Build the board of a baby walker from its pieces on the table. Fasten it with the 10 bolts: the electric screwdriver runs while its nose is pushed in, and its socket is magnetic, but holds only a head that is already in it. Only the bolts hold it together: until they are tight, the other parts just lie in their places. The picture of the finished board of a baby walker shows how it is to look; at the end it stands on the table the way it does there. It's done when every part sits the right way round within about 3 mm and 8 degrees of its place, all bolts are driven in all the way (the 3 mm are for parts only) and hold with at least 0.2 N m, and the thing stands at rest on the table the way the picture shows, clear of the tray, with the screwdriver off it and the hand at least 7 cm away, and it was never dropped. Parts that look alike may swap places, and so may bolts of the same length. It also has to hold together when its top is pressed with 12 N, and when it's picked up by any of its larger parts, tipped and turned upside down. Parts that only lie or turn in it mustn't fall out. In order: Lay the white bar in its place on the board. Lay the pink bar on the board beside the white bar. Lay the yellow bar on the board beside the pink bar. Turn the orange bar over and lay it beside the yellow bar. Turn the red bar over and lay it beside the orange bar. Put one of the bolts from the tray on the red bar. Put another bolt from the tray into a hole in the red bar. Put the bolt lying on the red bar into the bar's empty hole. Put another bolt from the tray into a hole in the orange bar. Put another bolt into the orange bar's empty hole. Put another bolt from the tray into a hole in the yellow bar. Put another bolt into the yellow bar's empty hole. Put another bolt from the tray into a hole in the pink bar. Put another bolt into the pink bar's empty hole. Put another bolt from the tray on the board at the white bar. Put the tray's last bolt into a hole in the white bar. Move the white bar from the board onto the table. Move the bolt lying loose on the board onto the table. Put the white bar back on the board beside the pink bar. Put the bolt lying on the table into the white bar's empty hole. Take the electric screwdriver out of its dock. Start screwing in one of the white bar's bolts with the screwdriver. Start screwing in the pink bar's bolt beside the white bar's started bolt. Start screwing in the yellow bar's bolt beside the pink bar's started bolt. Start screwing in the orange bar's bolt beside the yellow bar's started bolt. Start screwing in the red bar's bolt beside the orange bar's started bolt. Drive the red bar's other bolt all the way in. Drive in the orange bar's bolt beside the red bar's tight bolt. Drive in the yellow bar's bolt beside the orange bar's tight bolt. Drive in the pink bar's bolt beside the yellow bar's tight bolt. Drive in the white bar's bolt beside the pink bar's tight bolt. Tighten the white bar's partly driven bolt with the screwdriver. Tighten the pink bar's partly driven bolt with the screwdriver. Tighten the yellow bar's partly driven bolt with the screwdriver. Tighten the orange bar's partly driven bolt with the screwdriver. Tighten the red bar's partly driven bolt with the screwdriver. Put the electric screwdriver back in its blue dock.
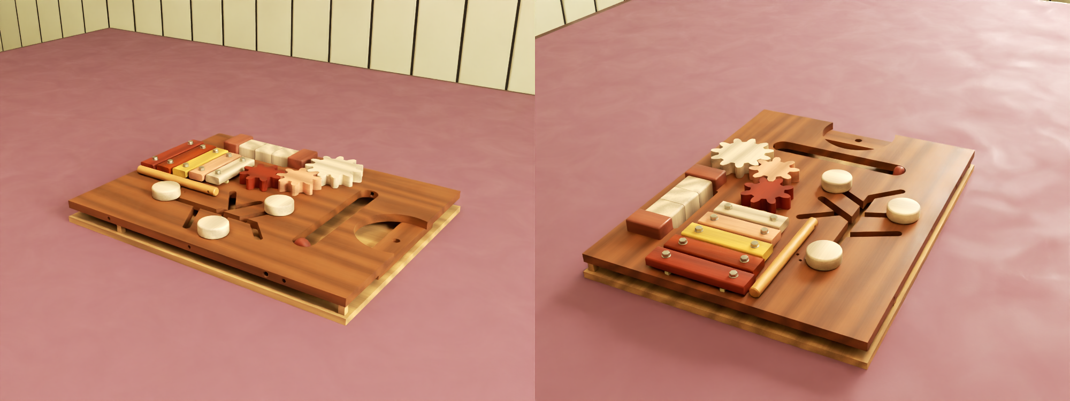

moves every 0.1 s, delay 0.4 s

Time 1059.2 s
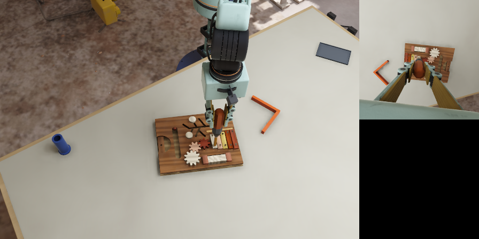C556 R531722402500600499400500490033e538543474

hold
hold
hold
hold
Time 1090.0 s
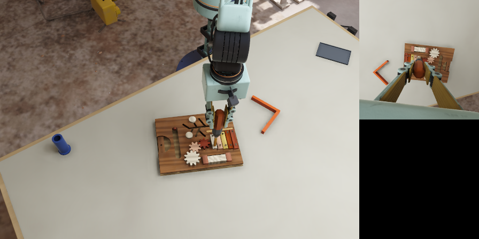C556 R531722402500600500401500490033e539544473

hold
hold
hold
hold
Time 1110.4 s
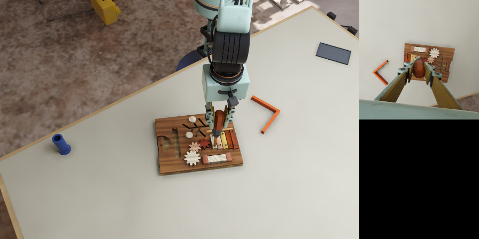C556 R531723402500600500401500490033e539544473

hold
hold
hold
hold
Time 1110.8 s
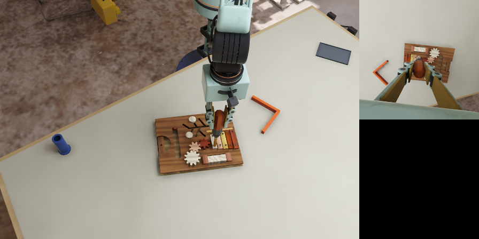C556 R531723402500600500401500490033e539544473

hold
hold
hold
hold
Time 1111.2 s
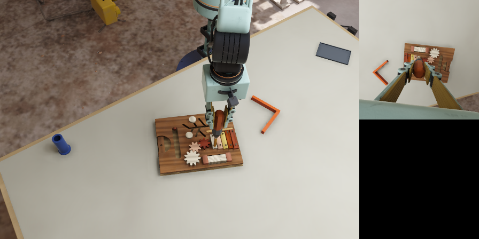C556 R531723402500600500401500490033e539544473

hold
hold
hold
hold
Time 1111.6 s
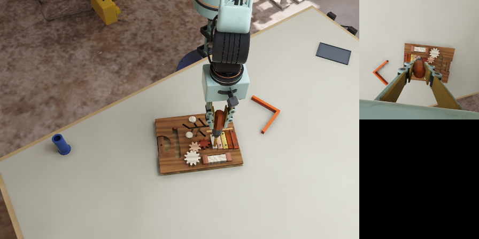C556 R531723402500600500401500490033e539544473

hold
hold
hold
hold
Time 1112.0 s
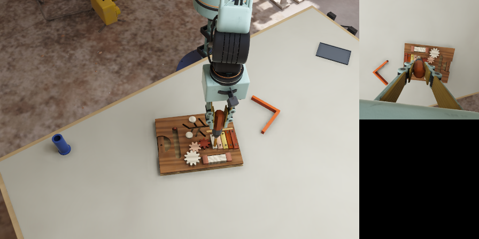C556 R531723402500600500401500490033e539544473

hold
hold
hold
hold
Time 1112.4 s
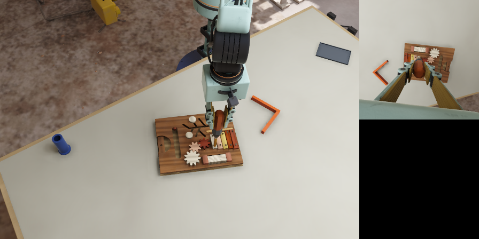C556 R531723402500600500401500490033e539544473

hold
hold
hold
hold
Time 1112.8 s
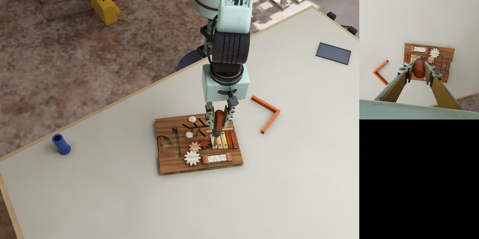C556 R531723402500600500401500490033e539544473

hold
hold
hold
hold
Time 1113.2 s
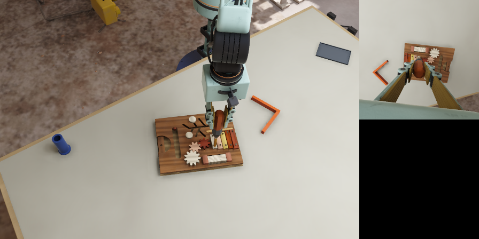C556 R531723402500600500401500490033e539544473

hold
hold
hold
hold
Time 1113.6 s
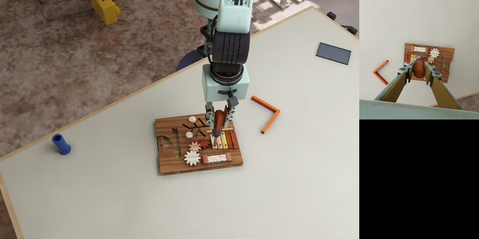C556 R531723402500600500401500490033e539544473

hold
hold
hold
hold
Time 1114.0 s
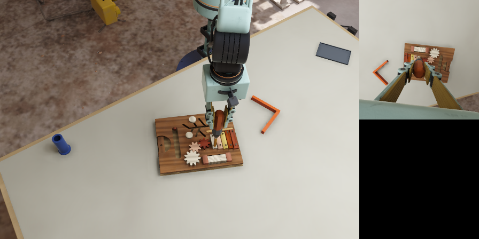C556 R531723402500600500401500490033e539544473

hold
hold
hold
hold
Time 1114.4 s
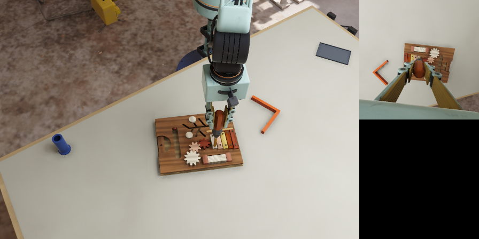C556 R531723402500600500401500490033e539544473

hold
hold
hold
hold
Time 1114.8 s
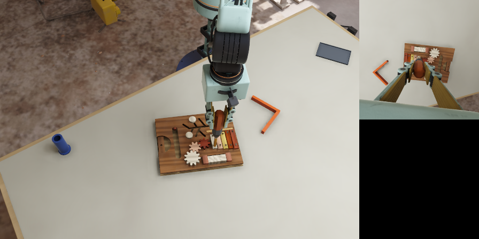C556 R531723402500600500401500490033e539544473

hold
hold
hold
hold
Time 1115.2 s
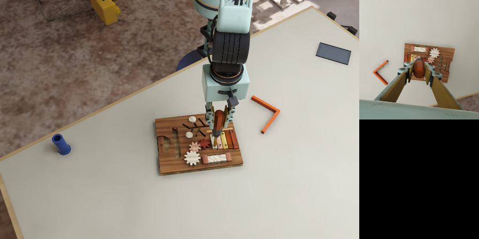C556 R531723402500600500401500490033e539544473

hold
hold
hold
hold
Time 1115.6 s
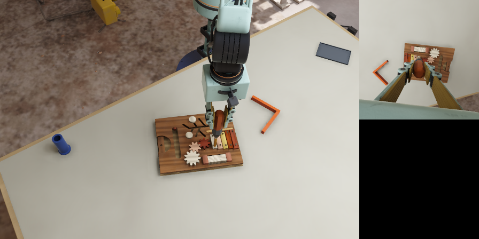C556 R531723402500600500401500490033e539544473

hold
hold
hold
hold
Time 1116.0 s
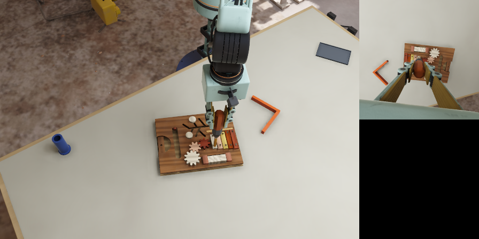C556 R531723402500600500401500490033e539544473

hold
hold
hold
hold
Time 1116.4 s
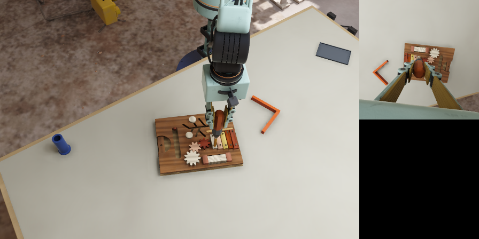C556 R531723402500600500401500490033e539544473

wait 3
R501498500
R503492500
R506487500
R510488500
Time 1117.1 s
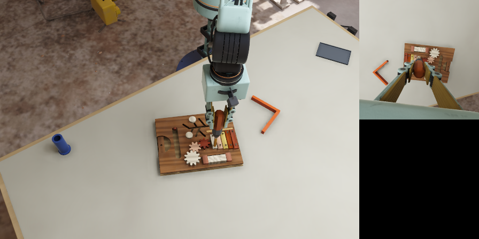C556 R531723402500600500401500490033e539544473

R512495500
R511501500
R507501501
hold
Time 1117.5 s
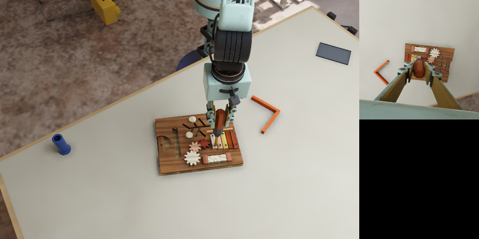C556 R532720402500600500401500490033e540543474

hold
hold
hold
hold
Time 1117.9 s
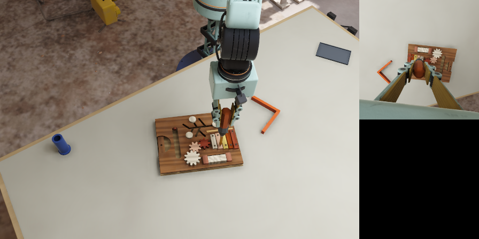C556 R536720402500600500401500490033e542542474

hold
hold
hold
hold
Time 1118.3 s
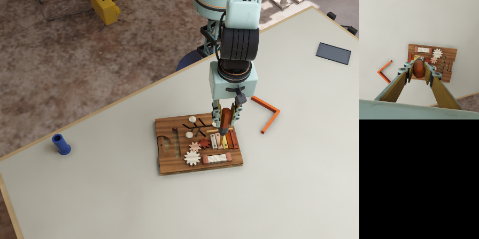C556 R536720402500600500401500490033e542542474

hold
hold
hold
hold
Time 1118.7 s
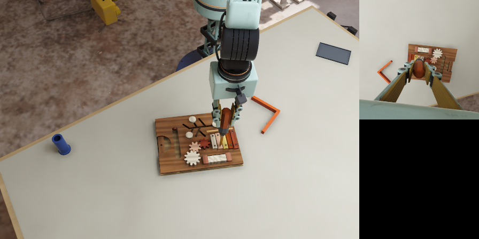C556 R536720402500600500401500490033e542542474

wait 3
R499499500
R499500500
R500501500
hold
R500500500
R500500500
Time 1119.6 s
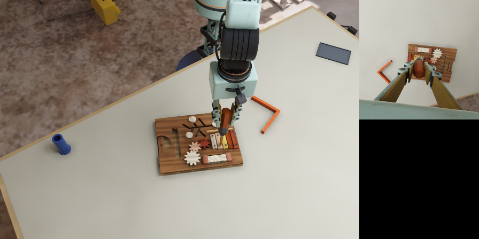C556 R536720402500600500401500490033e542542474

hold
R500499500500495500500
R500499500500487500500
R500500500500482500500
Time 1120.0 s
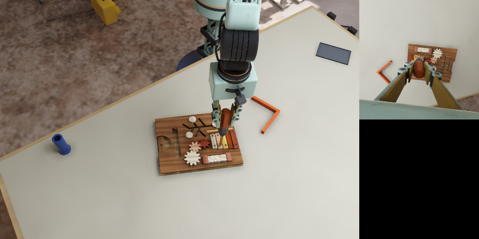C556 R536721402500600500401500490033e542543474

R500500500500481500500
R500499500500481500500
R500498500500481500500
R500498499500486500500
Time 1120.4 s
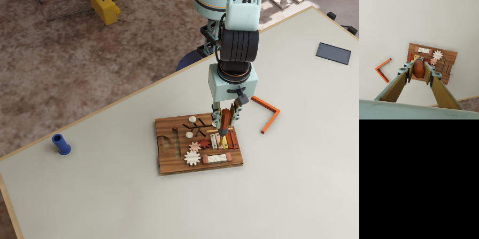C556 R536721402500600500402500478033e542543473

R501498499
R501498499500504501500
R500499499500513501500
R500500500500518501500
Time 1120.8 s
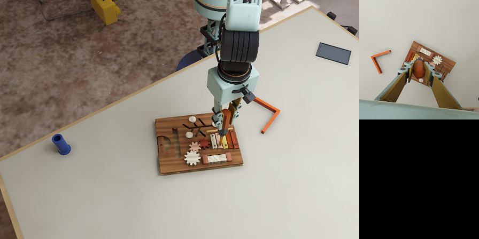C556 R536721402500600500412500453033e542543473

R500501500500519500500
R500500500500520500500
R500500500500519500500
R500501500500514500500
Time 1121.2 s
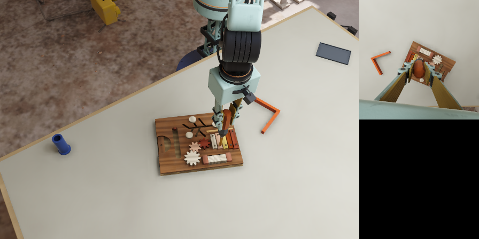C556 R536721402499600500409499458033e543543473

hold
hold
hold
hold
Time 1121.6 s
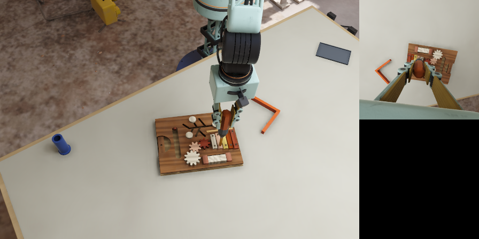C556 R536722401499600501401499487033e543544473

hold
hold
hold
hold
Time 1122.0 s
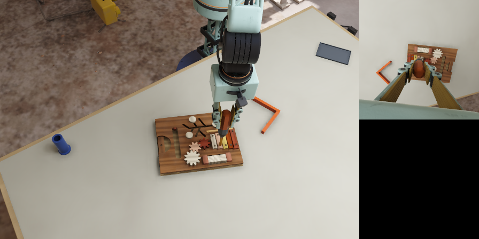C556 R536722402499600501401499490033e543544473

hold
hold
hold
hold
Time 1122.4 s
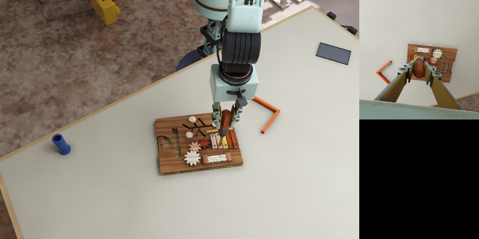C556 R536722402499600501401499490033e543544473

hold
hold
hold
hold
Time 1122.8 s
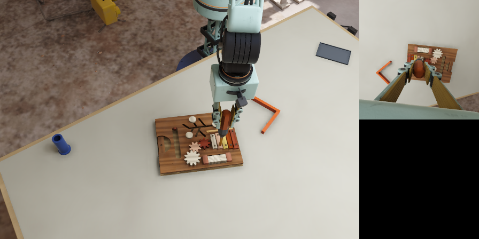C556 R536722402499600501401499490033e543544473

hold
hold
hold
hold
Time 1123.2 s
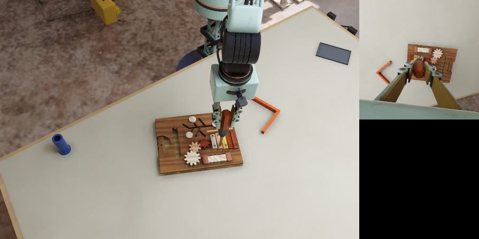C556 R536722402499600501401499490033e543544473

hold
hold
hold
hold
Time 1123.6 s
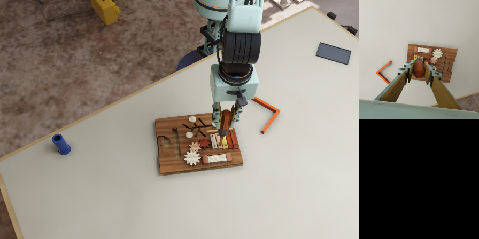C556 R536722402499600501401499490033e543544473

hold
hold
hold
hold
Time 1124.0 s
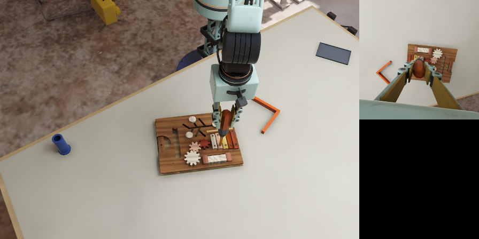C556 R536722402499600501401499490033e543544473

hold
hold
hold
hold
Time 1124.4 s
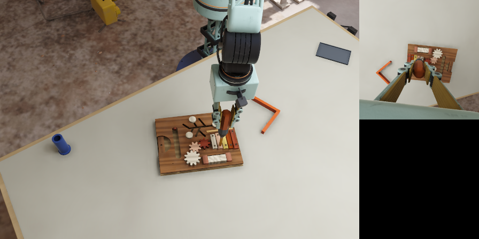C556 R536722402499600501401499490033e543544473

hold
hold
hold
hold
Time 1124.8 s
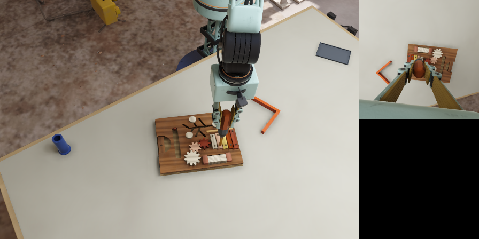C556 R536722402499600501401499490033e543544473

hold
hold
hold
hold
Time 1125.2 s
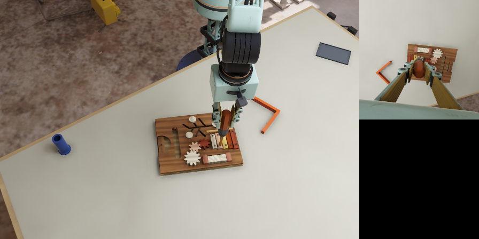C556 R536722402499600501401499490033e543544473

hold
hold
hold
hold
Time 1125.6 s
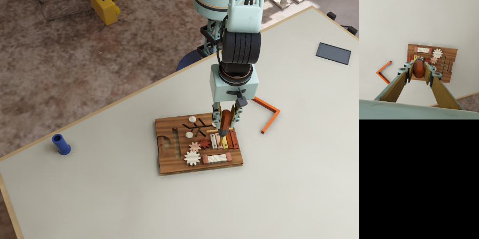C556 R536722402499600501401499490033e543544473

hold
hold
hold
hold
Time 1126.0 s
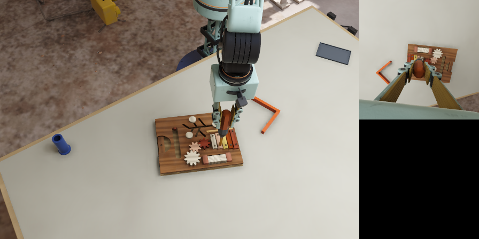C556 R536722402499600501401499490033e543544473

hold
hold
hold
hold
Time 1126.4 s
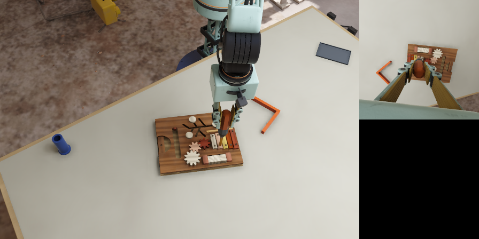C556 R536722402499600501401499490033e543544473

hold
hold
hold
hold
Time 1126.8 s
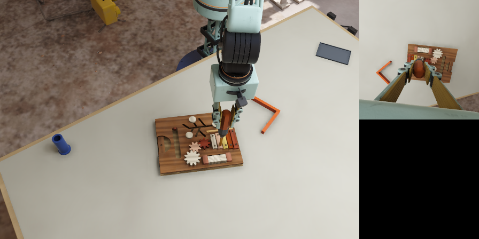C556 R536722402499600501401499490033e543544473

hold
hold
hold
hold
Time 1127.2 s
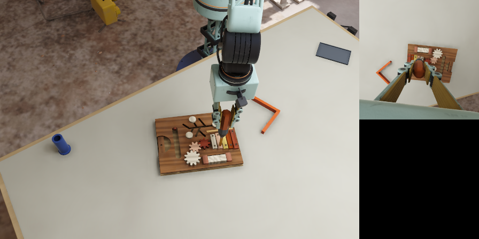C556 R536722402499600501401499490033e543544473

hold
hold
hold
hold
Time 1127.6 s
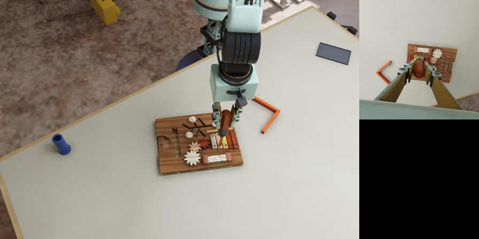C556 R536722402499600501401499490033e543544473

hold
hold
hold
R500500500
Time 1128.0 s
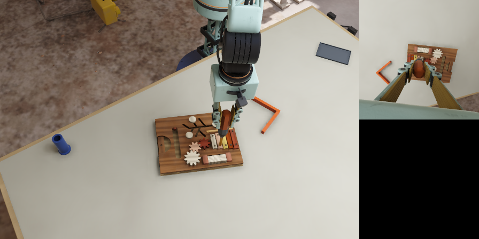C556 R536722402499600501401499490033e543544473

R500498500
hold
R500499500
R500500500
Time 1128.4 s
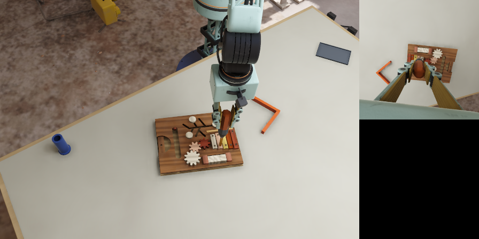C556 R536722402499600501401499490033e543544473

R500501500
hold
hold
hold
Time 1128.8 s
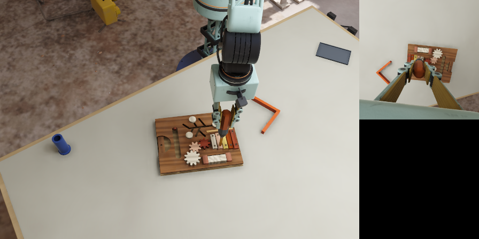C556 R536722402499600501401499490033e543544473

hold
R500500500
hold
hold
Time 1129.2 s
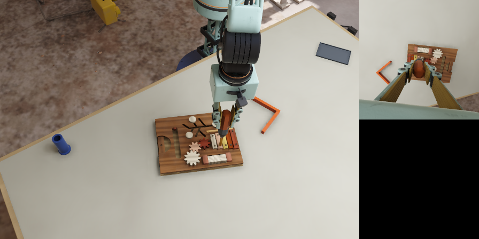C556 R536722402499600501401499490033e543544473

hold
hold
hold
hold
